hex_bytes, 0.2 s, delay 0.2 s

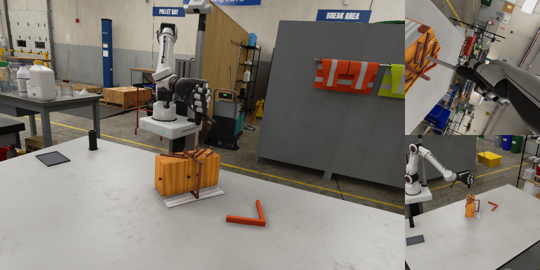R 10 176 823, 16 33 -93, 99 -1 17, 0, tips 92 136 113, 31 50 89, 8 51 78, -17 52 69, -42 62 70. Base. Camera 503, 3 30 95, 100 -10 0

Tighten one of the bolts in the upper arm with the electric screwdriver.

8067D3848800800800FF1800800800800800800800800800800800800800800800800800800
